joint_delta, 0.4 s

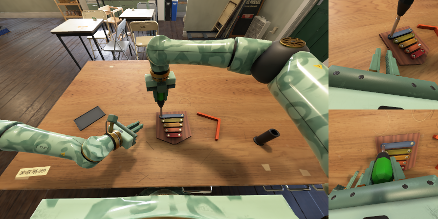R joints 103 8 -96 82 124 -101 95, 507 10 176, 2 0 -100, 18 -98 0, 34. L joints 84 53 -125 137 -5 -65 -65, 415 114 92, 71 -50 -50, -57 -82 0, 13. Torso joints 278. Base. Camera 165 -1 544, 60 -1 -80, -1 -100 0

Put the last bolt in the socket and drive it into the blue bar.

R498501500501498502499466 L492481509496515482502488 B500500500
